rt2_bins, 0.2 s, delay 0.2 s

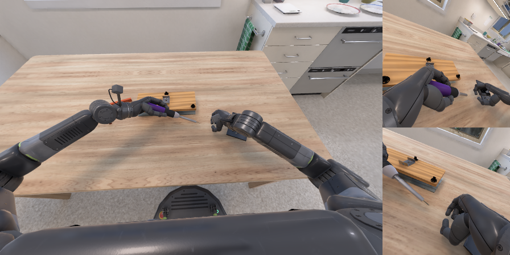R 439 -126 27, 2 34 -94, 100 -3 1, 1, tips 18 35 106, 18 59 108, 6 43 74, -10 40 66, -22 39 60. L 471 89 114, -17 -86 -47, -98 10 18, 23, tips 16 -28 124, 23 -66 125, 6 -66 124, -10 -43 56, -22 -42 51. Base. Head -3 53. Camera 109 -3 553, 53 -4 -85, -6 -100 1

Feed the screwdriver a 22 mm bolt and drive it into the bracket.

0 121 92 129 118 132 143 253 128 128 128 128 128 128 128 128 128 128 128 128 128 128 128 138 128 156 157 124 125 233 128 128 128 128 128 128 128 128 128 128 128 128 128 128 128 128 128 128 128 128
